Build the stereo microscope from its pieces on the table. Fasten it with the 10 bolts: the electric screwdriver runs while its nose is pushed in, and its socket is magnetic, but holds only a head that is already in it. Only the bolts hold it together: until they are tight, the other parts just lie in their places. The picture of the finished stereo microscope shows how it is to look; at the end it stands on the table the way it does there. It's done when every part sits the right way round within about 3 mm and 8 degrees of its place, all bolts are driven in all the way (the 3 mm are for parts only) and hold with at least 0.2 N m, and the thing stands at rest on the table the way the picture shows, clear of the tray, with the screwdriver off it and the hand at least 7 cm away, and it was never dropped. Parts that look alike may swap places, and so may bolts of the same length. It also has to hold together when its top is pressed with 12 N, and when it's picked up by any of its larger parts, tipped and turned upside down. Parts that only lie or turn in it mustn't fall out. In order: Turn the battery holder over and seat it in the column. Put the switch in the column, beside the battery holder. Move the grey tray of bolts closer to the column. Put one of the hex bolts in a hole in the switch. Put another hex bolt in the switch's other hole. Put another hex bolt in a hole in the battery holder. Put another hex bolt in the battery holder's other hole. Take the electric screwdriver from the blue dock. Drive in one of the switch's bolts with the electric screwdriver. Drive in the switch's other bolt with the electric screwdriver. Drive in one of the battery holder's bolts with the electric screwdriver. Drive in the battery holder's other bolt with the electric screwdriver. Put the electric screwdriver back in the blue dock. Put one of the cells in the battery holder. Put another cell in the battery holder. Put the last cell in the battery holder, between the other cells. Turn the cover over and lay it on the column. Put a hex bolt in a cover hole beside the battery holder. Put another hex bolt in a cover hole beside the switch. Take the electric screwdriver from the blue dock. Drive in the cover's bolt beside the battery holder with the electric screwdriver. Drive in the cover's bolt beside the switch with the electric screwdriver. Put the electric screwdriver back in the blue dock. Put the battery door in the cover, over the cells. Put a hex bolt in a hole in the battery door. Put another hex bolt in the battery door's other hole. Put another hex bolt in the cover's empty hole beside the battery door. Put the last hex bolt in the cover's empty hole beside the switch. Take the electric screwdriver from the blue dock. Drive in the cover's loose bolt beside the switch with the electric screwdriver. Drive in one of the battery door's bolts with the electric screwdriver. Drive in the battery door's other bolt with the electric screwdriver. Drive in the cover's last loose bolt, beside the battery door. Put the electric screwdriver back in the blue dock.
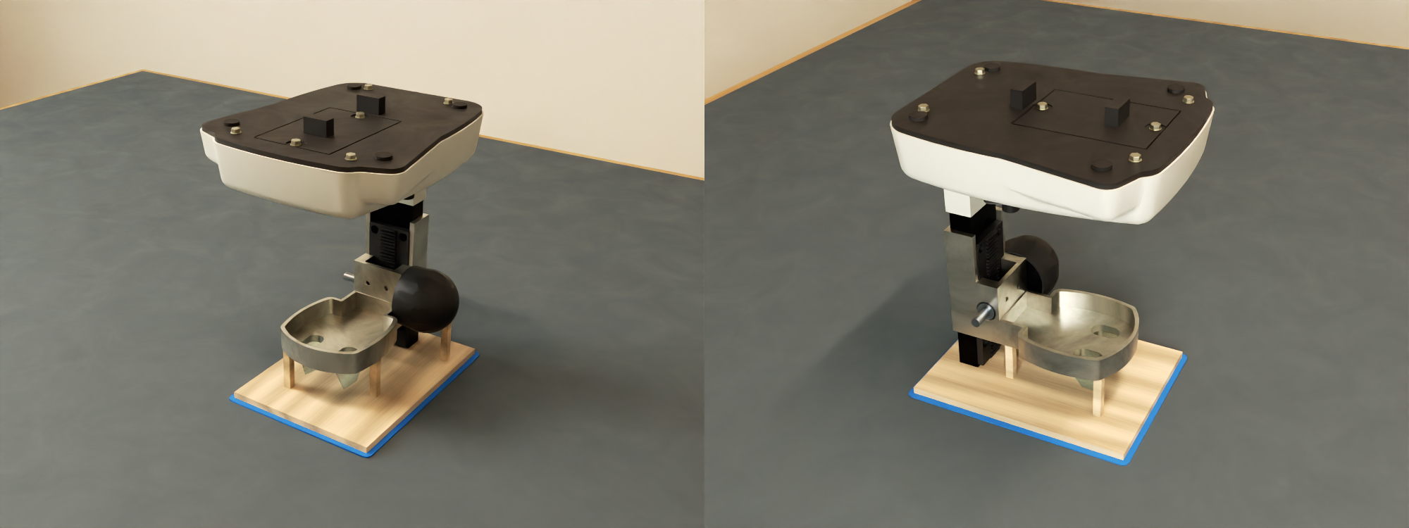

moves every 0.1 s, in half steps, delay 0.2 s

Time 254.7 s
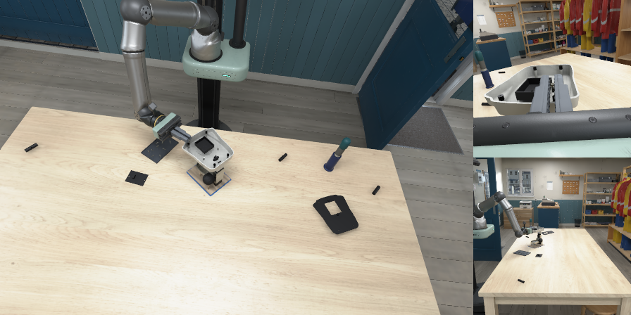C555 R473701406583492444444500417006e426623477

R497508499
R497512499
hold
R500504500
hold
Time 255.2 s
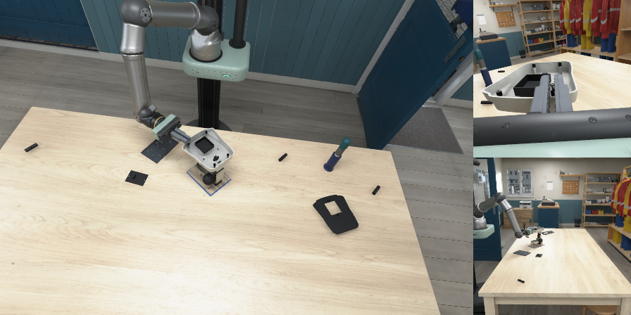C555 R473703406583492445444500417006e426625476

hold
R500502500
R502502499
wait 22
R500502500501500502514
R500502500501500502509
hold
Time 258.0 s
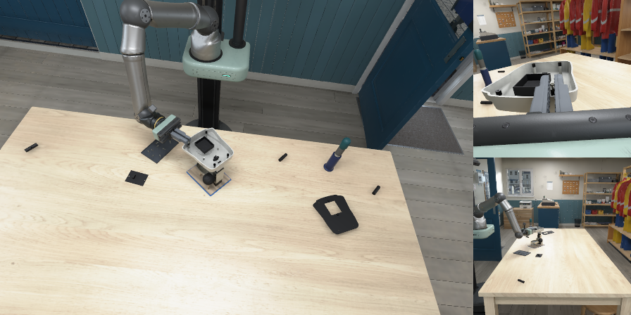C555 R473704406583492445444500417007e426625476

hold
hold
hold
hold
hold
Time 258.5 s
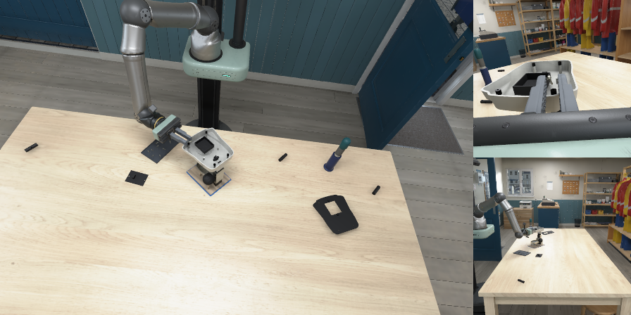C555 R473704406583493444444500417015e426625476

hold
hold
hold
hold
hold
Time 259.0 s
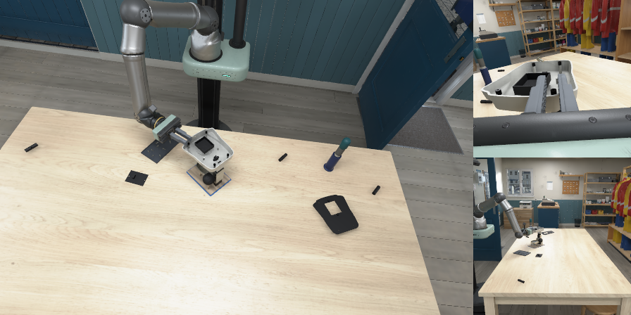C555 R473704406583493444444500417015e426625476

hold
hold
hold
hold
hold
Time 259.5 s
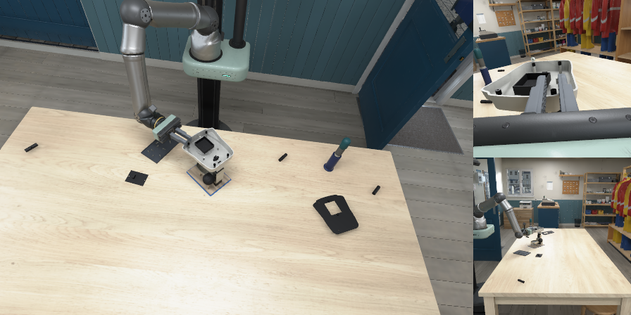C555 R473704406583493444444500417015e426625476

hold
hold
hold
hold
hold
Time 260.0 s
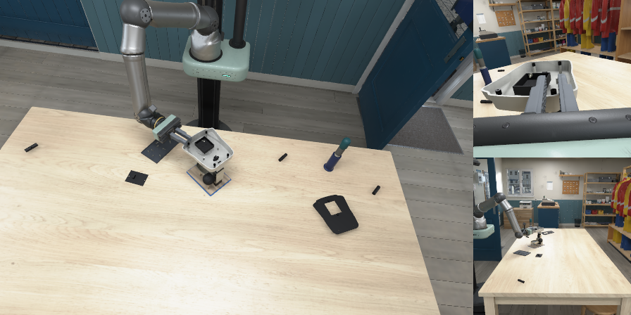C555 R473704406583493444444500417015e426625476

hold
hold
R500500500501500502500
R500500500504500507500
R502500499515500521500
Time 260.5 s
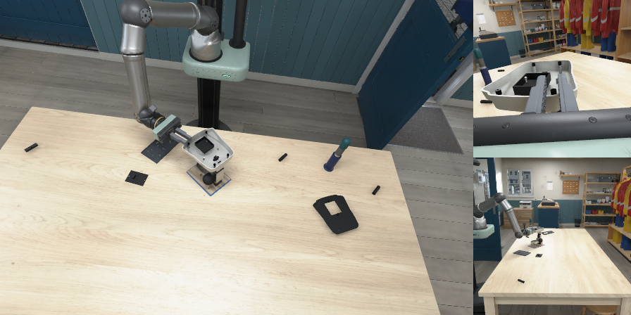C555 R473704406583493444444500417015e426625476

R503500498528500539500
R505498497536500553500
R503500498541498562500
R503502501543498565500
R503502501543500565500
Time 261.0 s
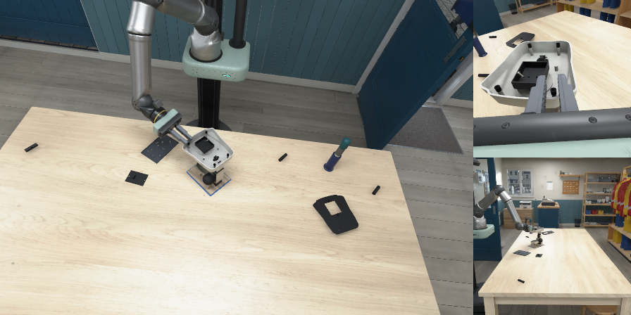C555 R474704406577540450445501417015e443603480

R502502499542500563500
R501502497543498565500
R501504497543498565500
R503504498542500563500e640516477
R502504499538500556500
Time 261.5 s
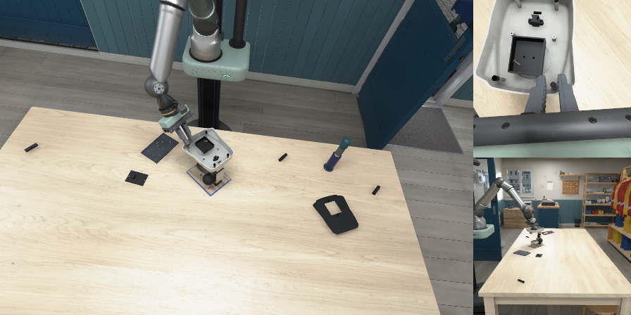C555 R474704405541587474445501416015e468591483

R501504502531500544500
R497504502520500530500
hold
R501502502505500504500
hold
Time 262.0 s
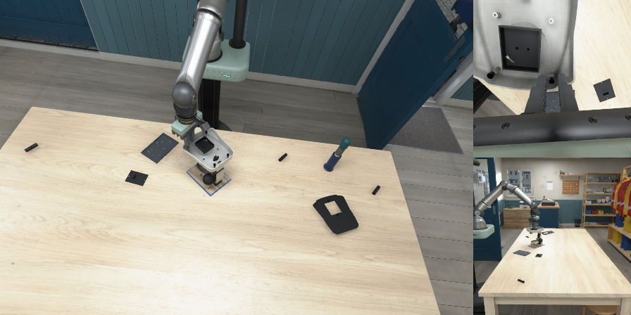C555 R475705405503600499445500417015e495597478

hold
hold
R500502500
hold
hold
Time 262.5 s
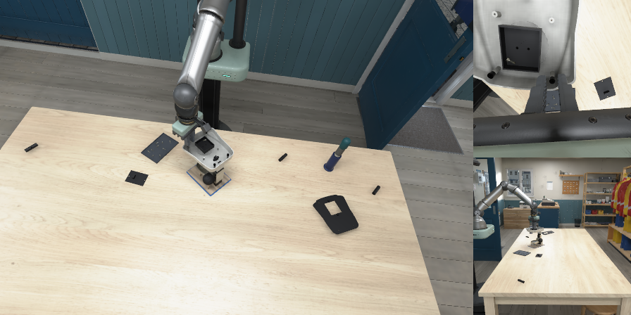C555 R475705405502600500445501417015e496598478

hold
hold
hold
hold
hold
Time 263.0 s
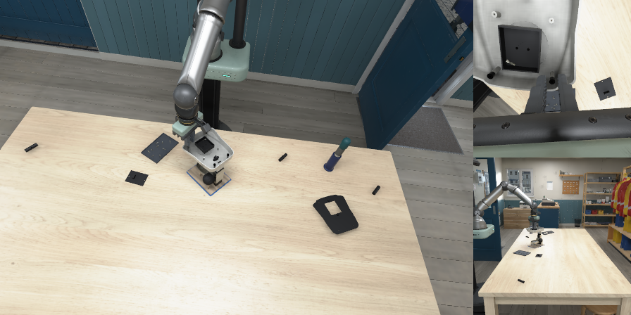C555 R475705405502600500445501417015e496598477

hold
hold
hold
hold
hold
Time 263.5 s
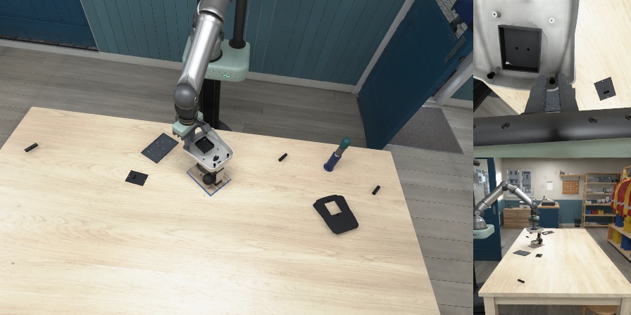C555 R475705405502600500445501417015e496598477

hold
hold
hold
hold
hold
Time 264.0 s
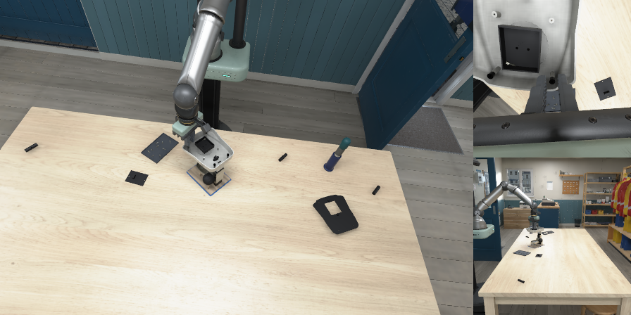C555 R475705405502600500445501417015e496598477

hold
hold
hold
hold
hold
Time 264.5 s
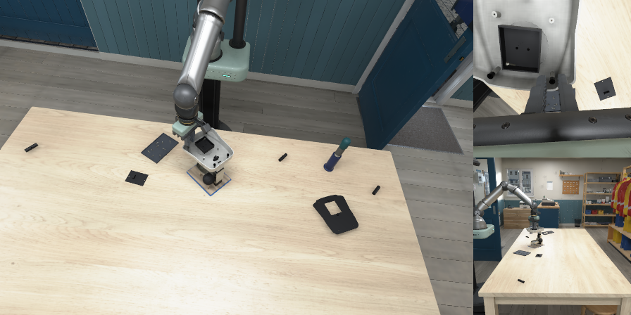C555 R475705405502600500445501417015e496598477

hold
hold
hold
hold
hold
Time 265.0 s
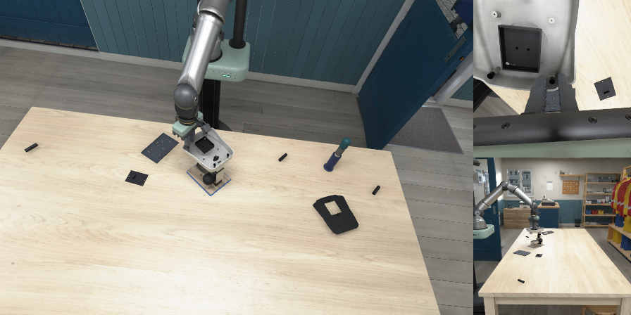C555 R475705405502600500445501417015e496598477

hold
hold
hold
hold
hold
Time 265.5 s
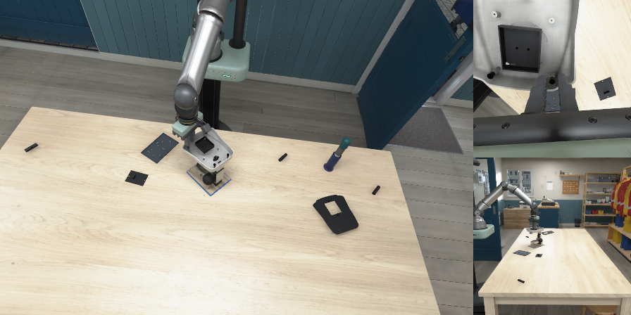C555 R475705405502600500445501417015e496598477

hold
hold
hold
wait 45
R500500500500500500496
hold
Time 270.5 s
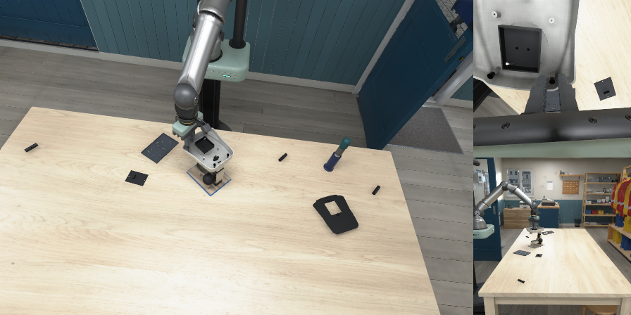C555 R475705405502600500445501417015e496598477

R502500499
R503502498
R505504497
R505504497
R504502500
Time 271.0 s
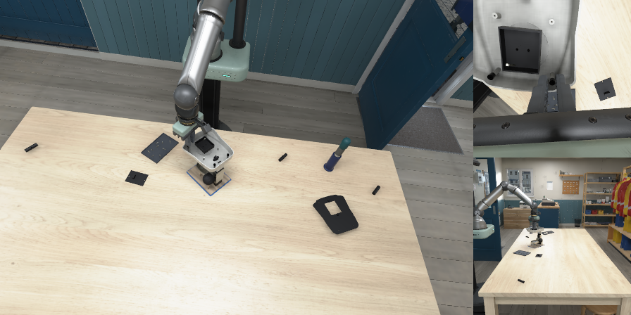C555 R475705405502600500445501417011e496598477

hold
R500500500
hold
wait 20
R500500500498500501489
hold
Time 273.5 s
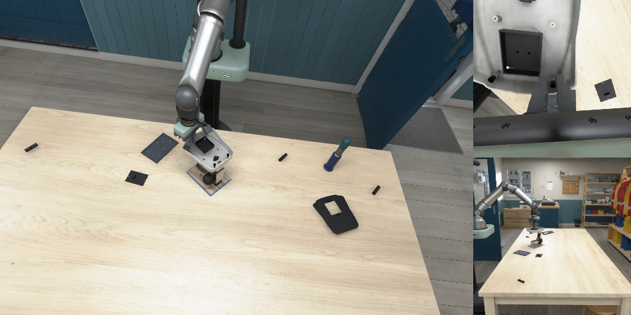C555 R476706404502600500445501417011e497599477

hold
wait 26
R500498500
R500492500
R500484500
R502480499500492500500
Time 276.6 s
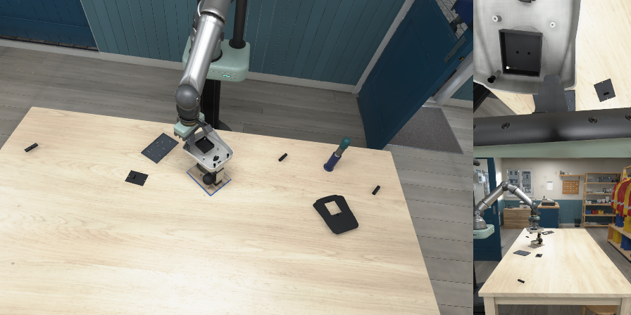C555 R476705404501600500445500417000e497598478

R503480498499482498500
R505484497499468498500
R509492495500450500500
R509500492501438502500
R509502492500432500500
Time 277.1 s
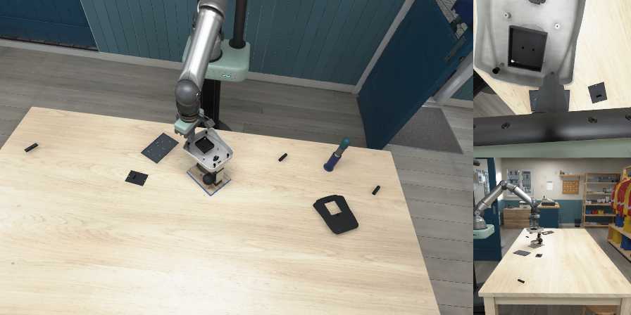C555 R476701404502600499457500410000e495596479

R512504493500430500500
R512502493500430500500
R512504493500428500500
R512502493500428500500
R512502493500430500500
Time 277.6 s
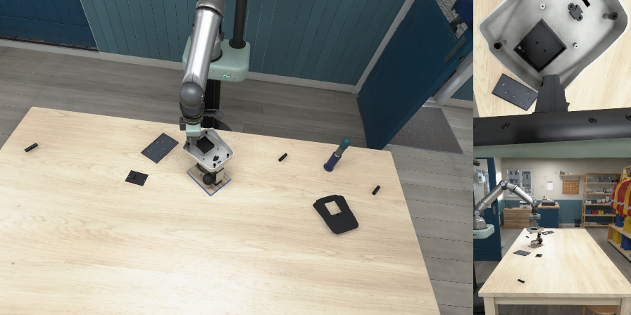C555 R480701402501600501527501404000e490596478

R512502493500430500500
R512504493500428500500
R514504492500428500500
R512502493500428500500
R512502493500428500500
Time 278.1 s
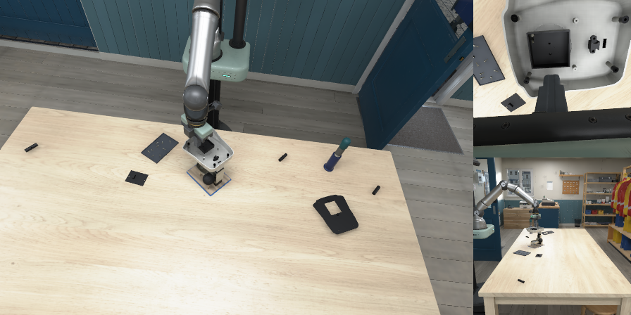C555 R482702401500600502578501437000e487597477

R512504493500428500500
R512504493500428500500
R512502493500428500500
R512502493500428500500
R512504493500428500500
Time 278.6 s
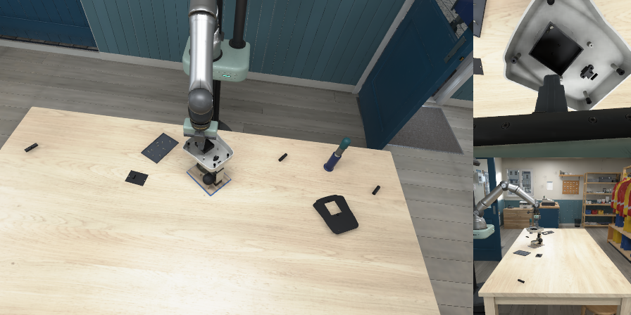C555 R485703398499600502600501502000e482598476

R510504494500428500500
R513502495500428500500
R512502493500428500500
R512502493500428500500
R512504493500428500500
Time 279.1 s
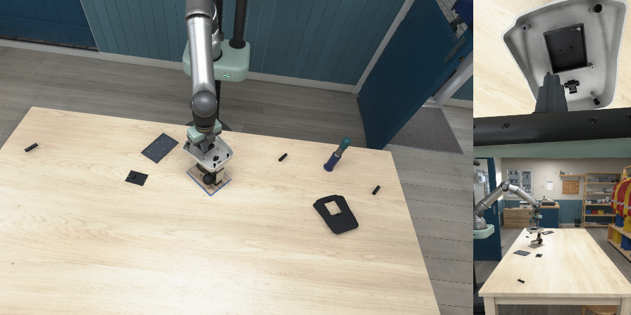C555 R488703396498600501575501566000e478600474

R512504493500430500500
R512504493500430500500
R512502493500428500500
R512502493500428500500
R512504493500428500500
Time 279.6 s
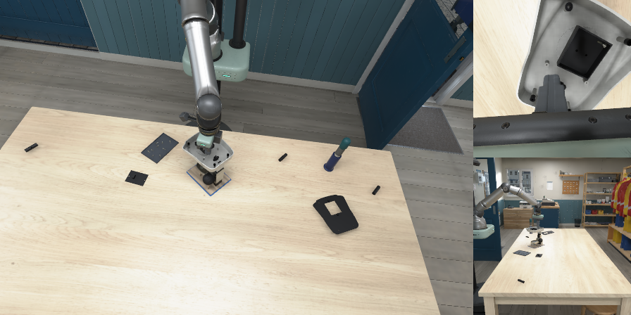C555 R492704394497600500516501599000e473603471

R512504493499430498500
R512504493499432498500
R510506494500436500500
R509508495500450500500
R505512497500470500500
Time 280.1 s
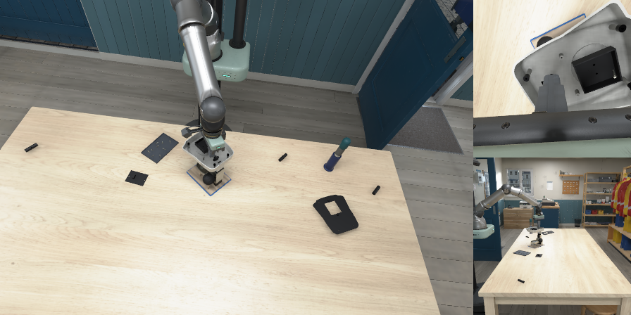C555 R496705391499600498445501583000e469607468

R502512499500484500500
R502510499
R500508500
R500504500
hold
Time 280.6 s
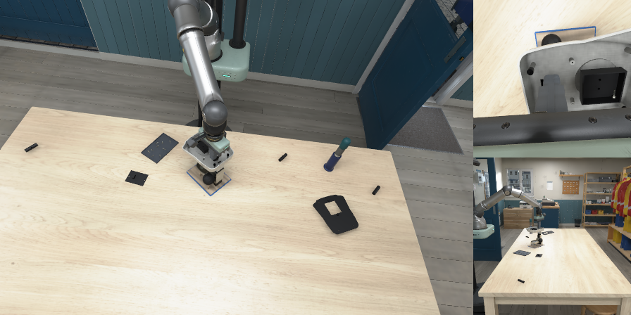C555 R497708391499600498428501569000e468609467

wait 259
R500498500
R500492500
R500486500
R500480500501508502500
R500476500501518502500
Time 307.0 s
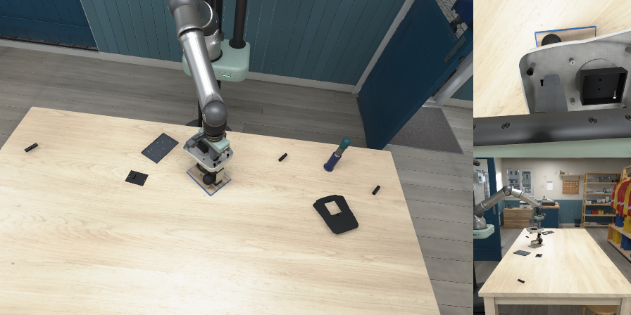C555 R497708391499600498428501570000e468609467

R499480503503532505500
R498486504507550508540
R499488503506562510540
R497488502504568511540
R498488504503570512524
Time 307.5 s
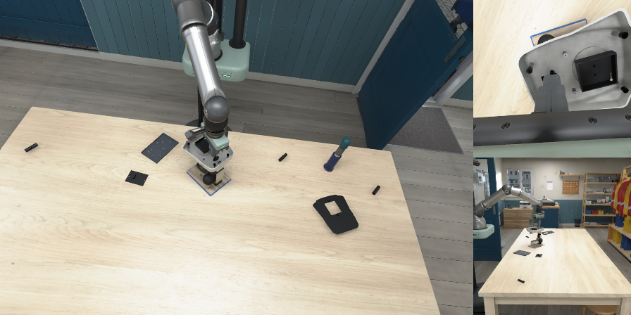C555 R497703391495600501448496585013e471607468

R496490505503568512500
R497490507502568515500
R495492508502568515500
R495492508500566516500
R493492509500566519500
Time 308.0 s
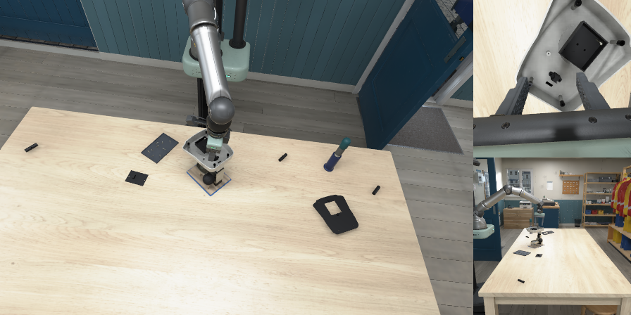C555 R495699393487599510512492599064e480607468

R494492510498566520500
R496494509498566520500
R494494510496566521500
R494496510494566522500
R494494513493566523500
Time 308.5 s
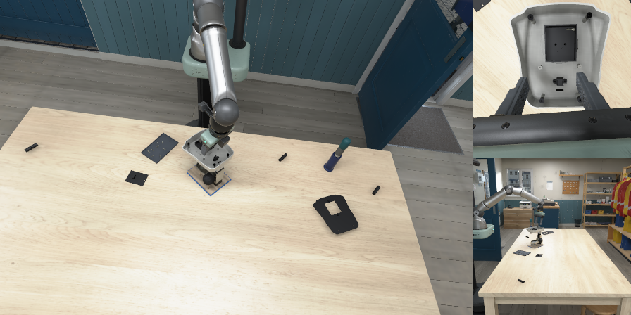C555 R494697396479596520574502567064e489609467

R493496511492566526500
R494496510492566526500
R494498510490564527500
R494498513489564528500
R494500513489564528500
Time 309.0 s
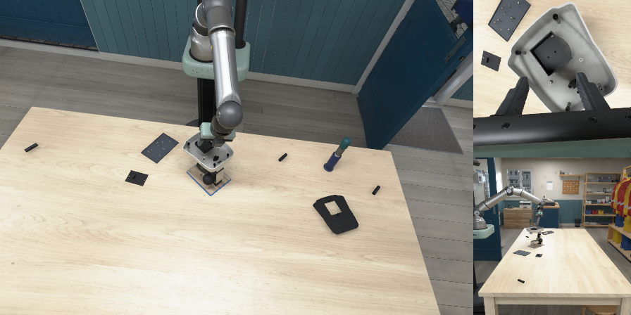C555 R492696399473592528596524515064e494611467

R494500510487562529500
R494502510488562530500
R494502510486562532500
R493504511484562533500
R494504510483562534500
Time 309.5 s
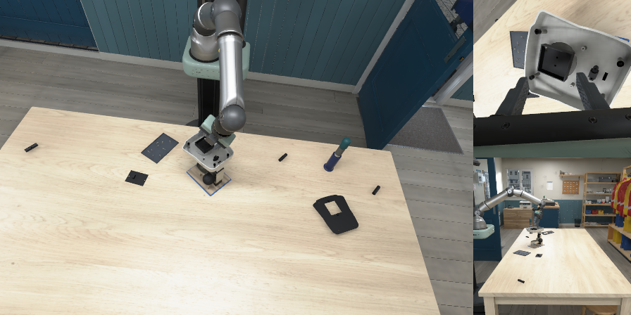C555 R491696402467587536573548451064e503615466

R494504510482560536500
R495506508480558537500
R495506508479560538500
R495508508479558538500
R497510507479556538500
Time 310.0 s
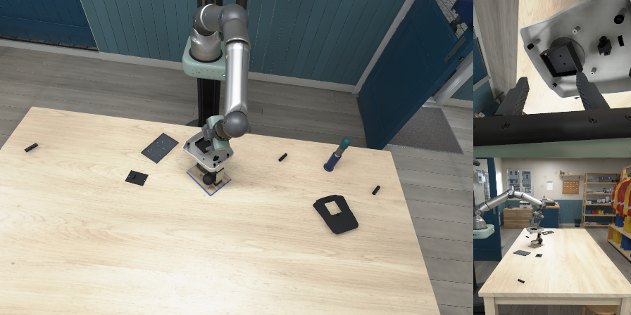C555 R490697405462583541521551417064e508618466

R497508507478556541500
R498508504478554541500
R498508504477550539500
R498508504478546537500
R498506504482538532500
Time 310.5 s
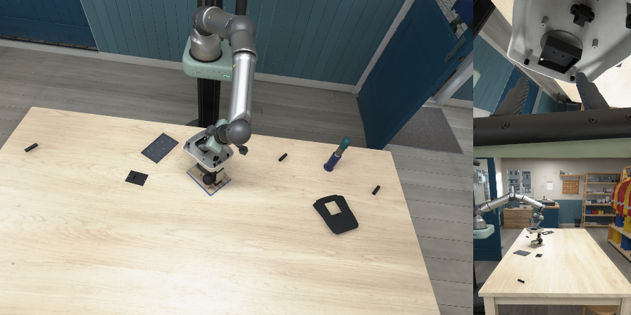C555 R489699406455576547457528414064e515627464

R498506501487524522500
R500502500494512510500
hold
hold
R500500500500500500500
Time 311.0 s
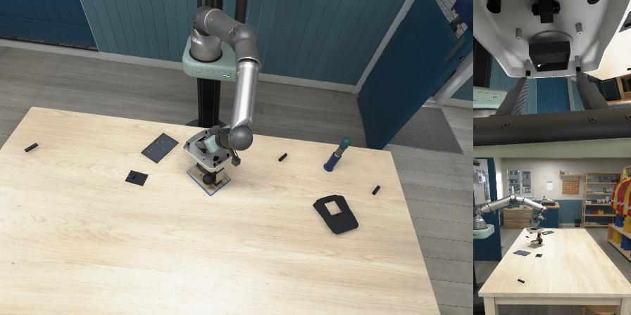C555 R489701406452572550430502429064e518632463

hold
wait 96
R500504500
R500508500
R500518500
R502530499
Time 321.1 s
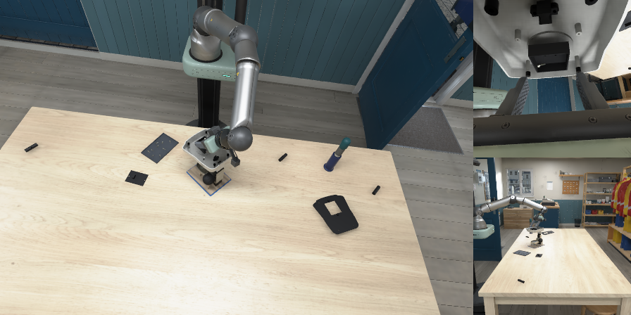C555 R489702406452572550429502429064e518633463

R502534499
R500528500
R500518500
R500510500
hold
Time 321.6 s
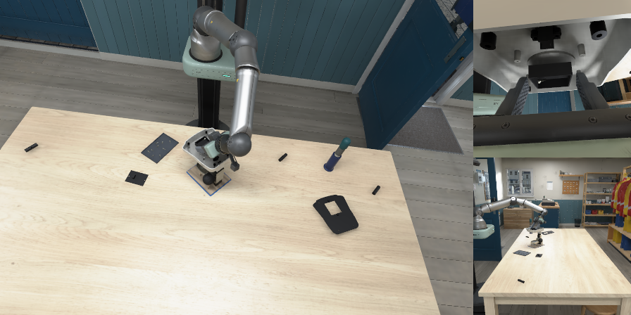C555 R489709406452572550429502429064e518637462

hold
R500500500500500500460
R500500500500500500460
R500500500500500500460
R500500500500500500490
R500500500500500500490
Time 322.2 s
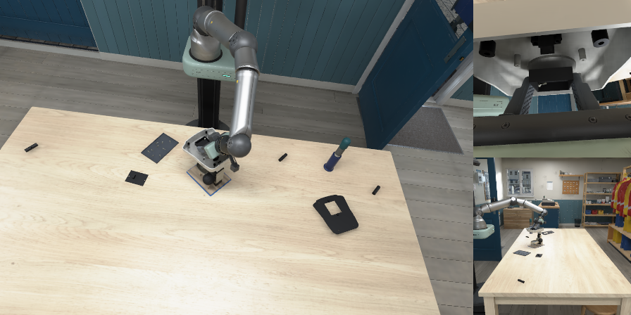C555 R489710406452572550429502429050e518637462

R500500500500500500490
hold
hold
hold
hold
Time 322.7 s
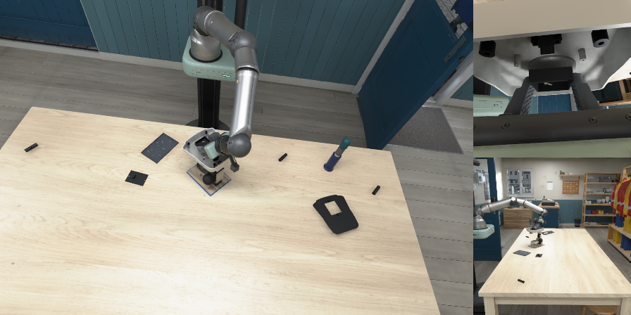C555 R489710406452572550429502429050e518637462

hold
hold
hold
hold
hold
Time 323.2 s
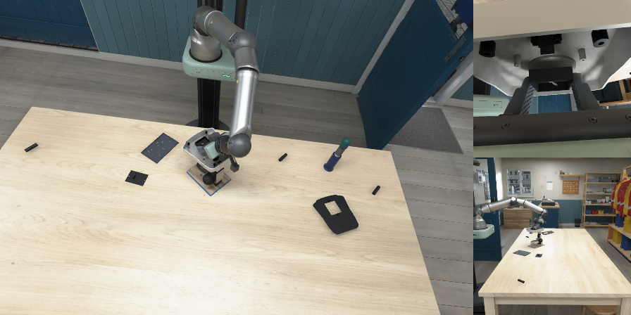C555 R489710406452572550429502429050e518637462

hold
hold
hold
hold
hold
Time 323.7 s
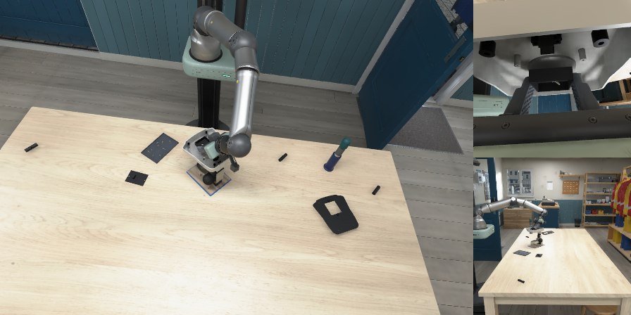C555 R489710406452572550429502429050e518637462

hold
hold
hold
hold
hold
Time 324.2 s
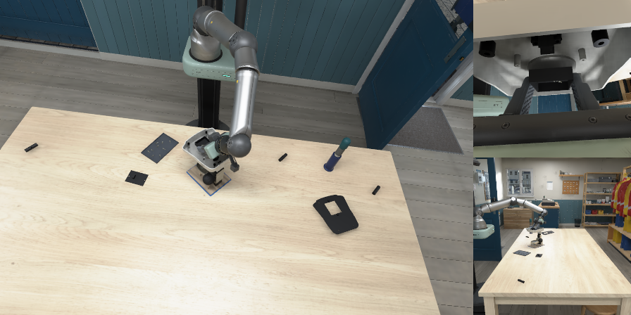C555 R489710406452572550429502429050e518637462

hold
hold
hold
hold
hold
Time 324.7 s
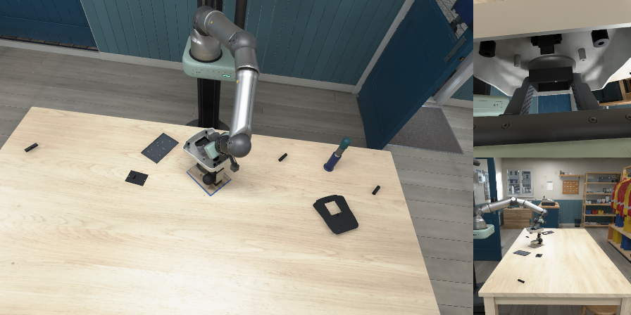C555 R489710406452572550429502429050e518637462

hold
hold
hold
hold
hold
